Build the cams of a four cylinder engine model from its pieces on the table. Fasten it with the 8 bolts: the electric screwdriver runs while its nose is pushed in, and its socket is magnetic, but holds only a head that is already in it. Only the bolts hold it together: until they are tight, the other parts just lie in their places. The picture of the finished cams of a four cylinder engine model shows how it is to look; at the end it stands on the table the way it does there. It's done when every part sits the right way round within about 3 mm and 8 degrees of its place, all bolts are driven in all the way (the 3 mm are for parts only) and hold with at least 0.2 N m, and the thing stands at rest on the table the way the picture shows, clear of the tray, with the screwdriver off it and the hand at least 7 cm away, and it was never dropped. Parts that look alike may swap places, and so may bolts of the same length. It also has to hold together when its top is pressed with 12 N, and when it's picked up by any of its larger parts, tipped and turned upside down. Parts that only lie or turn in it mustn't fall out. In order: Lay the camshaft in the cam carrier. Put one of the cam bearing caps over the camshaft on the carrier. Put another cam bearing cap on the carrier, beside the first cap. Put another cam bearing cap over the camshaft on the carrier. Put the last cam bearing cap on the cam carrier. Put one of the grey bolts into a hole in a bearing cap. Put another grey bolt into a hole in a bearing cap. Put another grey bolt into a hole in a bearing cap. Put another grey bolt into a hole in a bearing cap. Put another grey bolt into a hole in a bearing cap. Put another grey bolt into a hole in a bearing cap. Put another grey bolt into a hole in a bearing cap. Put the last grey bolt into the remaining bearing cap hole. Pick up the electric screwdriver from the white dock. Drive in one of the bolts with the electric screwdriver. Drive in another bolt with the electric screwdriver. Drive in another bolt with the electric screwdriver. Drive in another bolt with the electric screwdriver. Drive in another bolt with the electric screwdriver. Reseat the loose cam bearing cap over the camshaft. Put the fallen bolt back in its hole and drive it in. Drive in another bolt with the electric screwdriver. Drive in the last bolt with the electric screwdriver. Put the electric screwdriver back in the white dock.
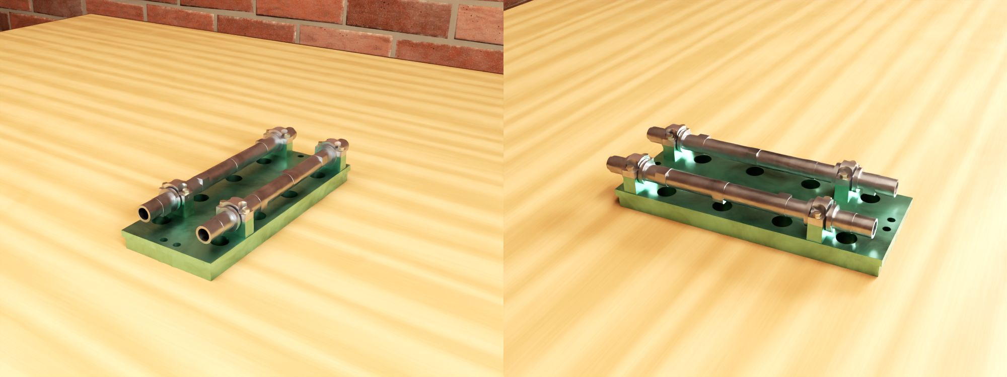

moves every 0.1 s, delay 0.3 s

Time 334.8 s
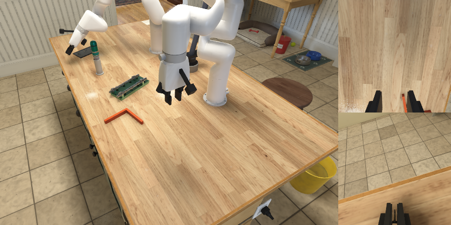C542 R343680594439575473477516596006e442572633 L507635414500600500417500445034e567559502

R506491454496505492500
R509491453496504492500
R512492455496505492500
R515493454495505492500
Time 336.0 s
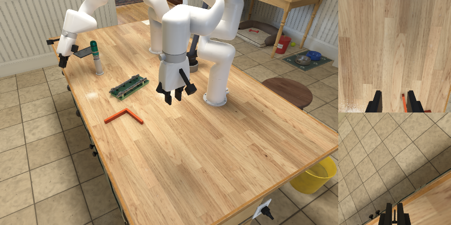C542 R359670534465588467510538592006e450573613 L507635414500600500417500445034e567559502

R539499467496505486500
R539500471497505487500
R542501472497504486500
R544502475498504485500
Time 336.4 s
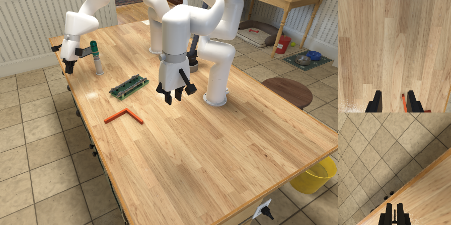C542 R374669517479591464524541588006e450574610 L507635414500600500417500445034e567559502

R543504480499505484500
R545504481499505483500
R545505485500504482500
R543506489501504483500
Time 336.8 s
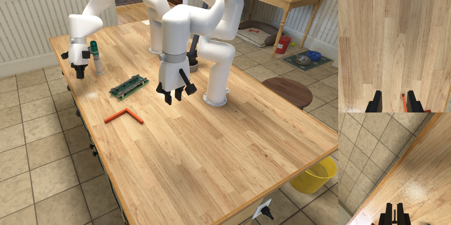C542 R392670506496592461539537584006e452575607 L507635414500600500417500445034e567559502

R543508494502504483500
R545510498503503483500
R540511502504504484500
R536513504504503485500
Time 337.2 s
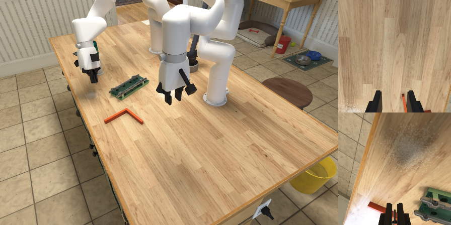C542 R412672499518590461553525581006e452575605 L507635414500600500417500445034e567559502

R531515505504502487500
R523516506503502490500
R515515504502501493500
R509513503502500496500
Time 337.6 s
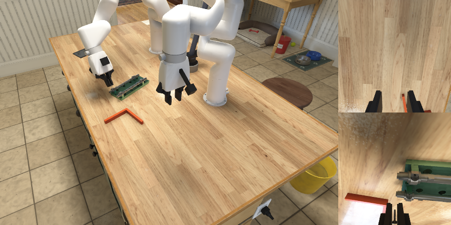C542 R430678500537586464561507579006e451576604 L507635414500600500417500445034e567559502

R503508501
R501506500
R500504500
hold
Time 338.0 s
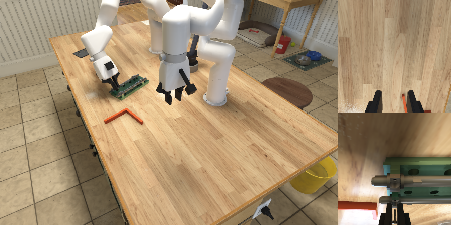C542 R436684501544583466562499578006e450578603 L507635414500600500417500445034e567559502

hold
hold
hold
hold
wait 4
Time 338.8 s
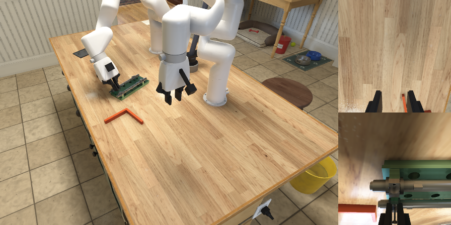C542 R436685501544583466562499578006e449579602 L507635414500600500417500445034e567559502

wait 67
R500501500
R499502501
R499503501
R499504500
R500506500
R500506500
R500505501
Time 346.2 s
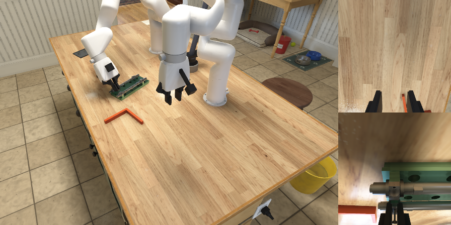C542 R435686502544583466562499578006e449579602 L507635414500600500417500445034e567559502

R500504501
hold
R501503501
R502503501
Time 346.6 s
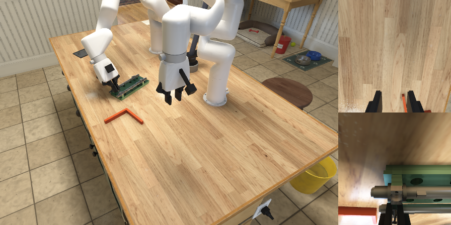C542 R435687501544583466562499578006e448580602 L507635414500600500417500445034e567559502

R502503502
R502501502500500500500
R500499501
R500501501
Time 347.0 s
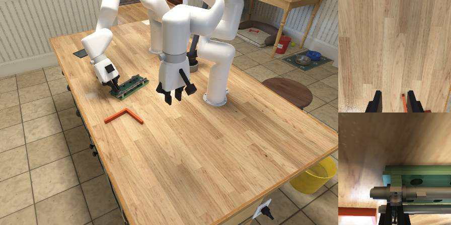C542 R435688501544583466562499578006e448580602 L507635414500600500417500445034e567559502

R499502501
R499502501
R499502501
R499502500
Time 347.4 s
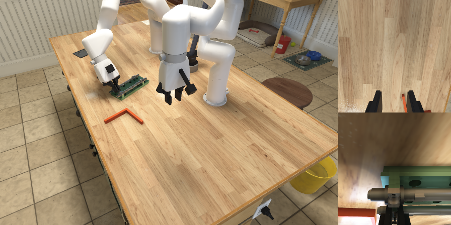C542 R436688502544583466562499578006e448580602 L507635414500600500417500445034e567559502

R499503500
hold
R500502500
hold
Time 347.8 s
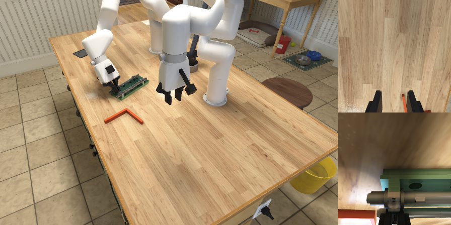C542 R435689502544583466562499578006e448580602 L507635414500600500417500445034e567559502

R500502500
hold
hold
hold
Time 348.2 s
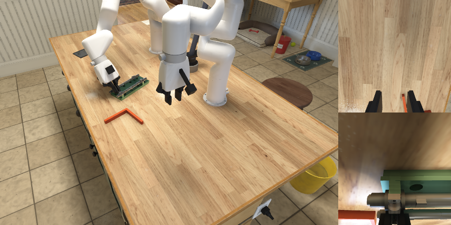C542 R435689501544583466562499578006e448581601 L507635414500600500417500445034e567559502

hold
hold
Re508498495
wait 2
R500500500501500500509
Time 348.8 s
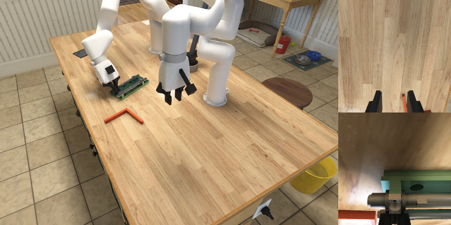C542 R435689501544583466562499578006e448581601 L507635414500600500417500445034e567559502

hold
R500499500
R500498500
hold
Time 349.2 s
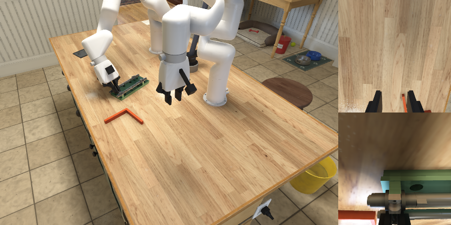C542 R435689501544583466563498578007e449580600 L507635414500600500417500445034e567559502

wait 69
R500499500
R500497500
R500495500
R500492503
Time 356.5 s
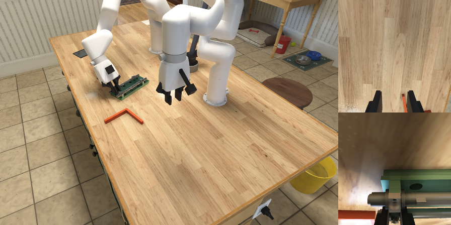C542 R435689502544583466563498578015e450580600 L507635414500600500417500445034e567559502

R500490507501501501500
R498487514502503501500
R499486522503504501500
R497486532505505501500
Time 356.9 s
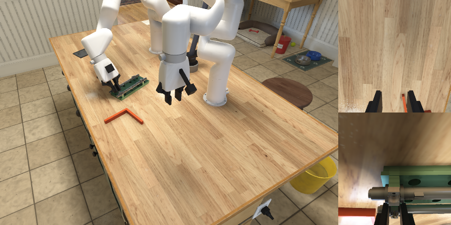C542 R435687502544583466563498578015e450579601 L507635414500600500417500445034e567559502

R499486539506506502500
R498487545507508502500
R498488549508509502500
R498490550508510502500
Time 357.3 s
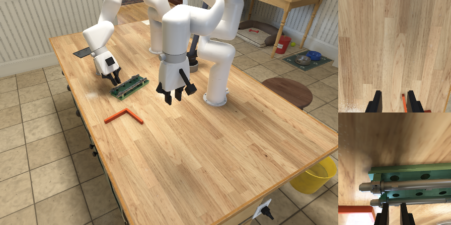C542 R435681512541586468567496574015e456572608 L507635414500600500417500445034e567559502

R498491550509510502503
R497491551510511502503
R498490551511511502503
R498492549511511502495
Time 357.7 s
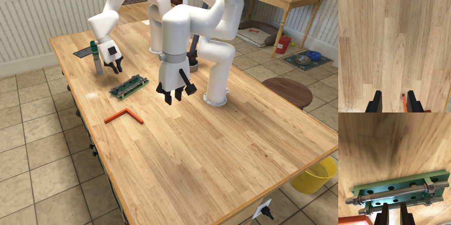C542 R434675532533590472577491563015e468563620 L507635414499600500417500445034e567559502

R497493548512512502500
R497493547512513502500
R496493545512514502505
R494494544513514501514
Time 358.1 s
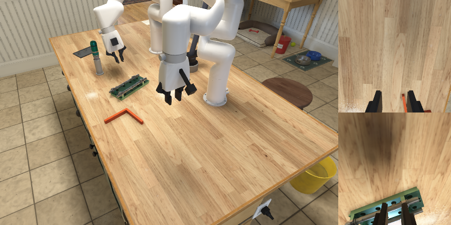C542 R434671555526595481587486547018e480559633 L507635414500600500417500445034e567559502

R494495541513514501500
R491496539513514501500
R489497535513514500496
R486498533513514500500
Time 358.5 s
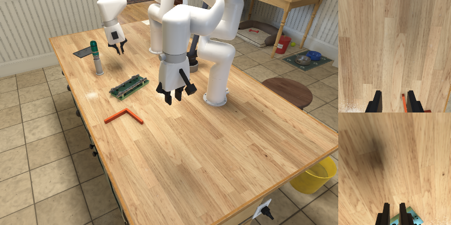C542 R432669575521598493595481525013e491559641 L507635414500600500417500445034e567559502

R483498530513514500500
R481500530513514500500
R477501528513514500500
R474502525513514499500
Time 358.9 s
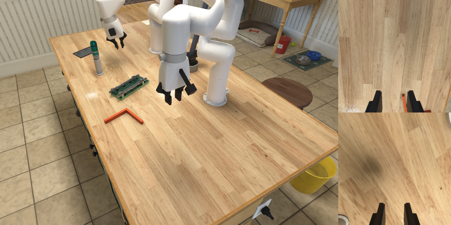C542 R428667591520598506598480500022e494559642 L507635414500600500417500445034e567559502

R471502525513514499500
R468504524513514499500
R465505524513514499503
R463506523512513498500
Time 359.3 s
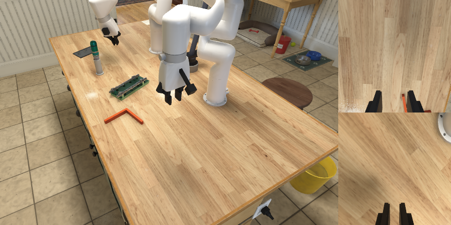C542 R419668604524595520595481475013e486558638 L507635414500600500417500445034e567559502

R459506524511513498500
R459509524511512498496
R457509523511511498500
R457511523511511497500
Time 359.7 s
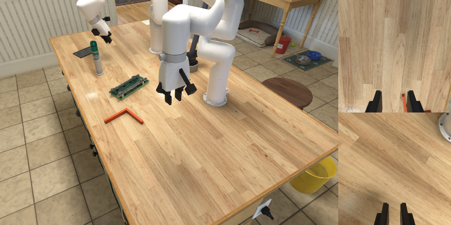C542 R404669614531590531587486452016e469560633 L507635414500600500417500445034e567559502

R457511524510511498500
R458512523509510498500
R461513521508508498500
R467516518506506498500
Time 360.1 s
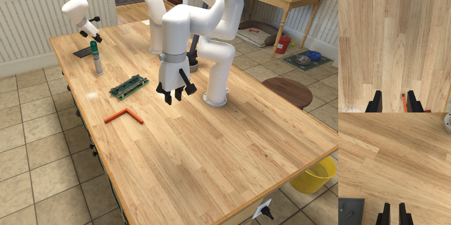C542 R386673625541583538576492436012e448569629 L507635414500600500417500445034e567559502

R475516515505505499500
R482514513504504499500
R489513509503502499500
R496510506
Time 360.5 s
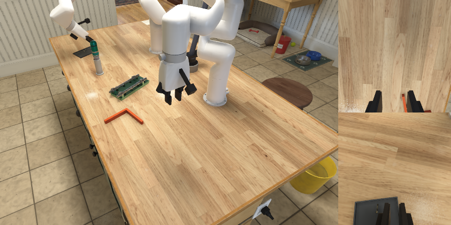C542 R369679635549576541567497426012e431583626 L507635414500600500417500445034e567559502

R499506502500500501500
hold
R501501500
R500500500500500500500
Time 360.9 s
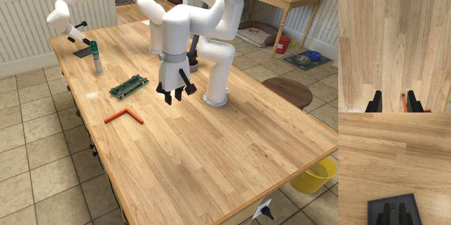C542 R364685639552574543564500423012e425591626 L507635414500600500417500445034e567559502

R500500500
hold
hold
hold
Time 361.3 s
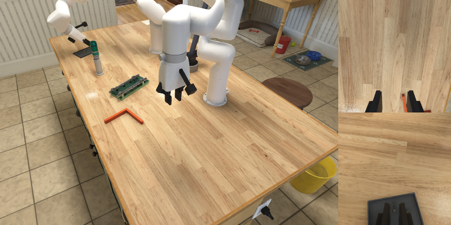C542 R364685639552574542563500423012e425591626 L507635414500600500417500445034e567559502

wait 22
R501501500
R501503501500499500500
R502506503500498500500
R504509504500497500500
R504510504500497500500
R503511503500497500500
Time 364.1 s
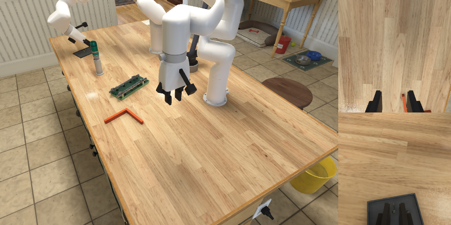C542 R364686639552574543564500423012e425591626 L507635414500600500417500445034e567559502

R502510502
R502510502500499500500
R501508501
R500506500
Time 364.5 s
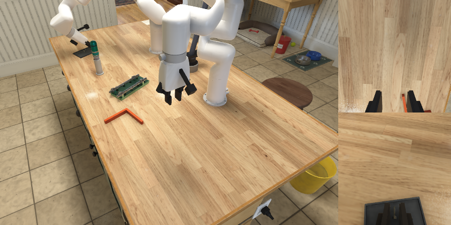C542 R366691641550574545567500426012e425590626 L507635414500600500417500445034e567559502

R500504500
hold
R499501500
R500501500500500500488
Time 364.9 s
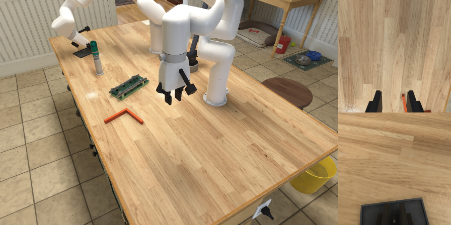C542 R366694641550574545568500426012e425591626 L507635414500600500417500445034e567559502

R500501500
hold
hold
hold
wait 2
